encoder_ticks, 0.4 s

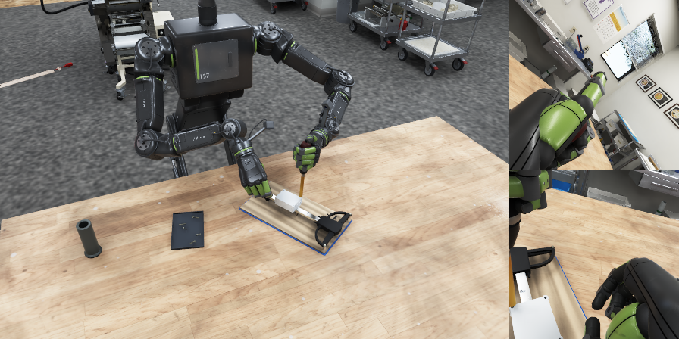R joints 47 15 -53 97 12 -77 77, 576 3 93, 21 36 -91, 96 -24 13, 2, tips 17 35 107, 18 59 108, 6 43 74, -10 40 66, -21 39 60. L joints 58 42 -70 88 19 15 139, 588 45 250, 0 -100 9, -100 0 -8, 0, tips 66 -95 79, 21 -41 78, 5 -35 71, -11 -35 71, -29 -49 77. Torso joints 360. Base. Camera 1402 -387 907, -73 30 -62, 38 93 1
2579,2216,1450,3149,2184,1171,2919,2,17,35,107,18,59,108,6,43,74,-10,40,66,-21,39,60,2713,2529,1255,3047,2260,2214,3625,0,66,-95,79,21,-41,78,5,-35,71,-11,-35,71,-29,-49,77,360,0,0,2048

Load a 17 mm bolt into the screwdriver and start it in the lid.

2580,2215,1450,3147,2184,1172,2919,1,17,35,107,18,59,108,7,43,74,-10,41,66,-21,39,60,2703,2525,1257,3036,2259,2224,3619,0,64,-96,80,21,-41,75,5,-36,67,-11,-36,68,-29,-49,76,360,0,0,2048
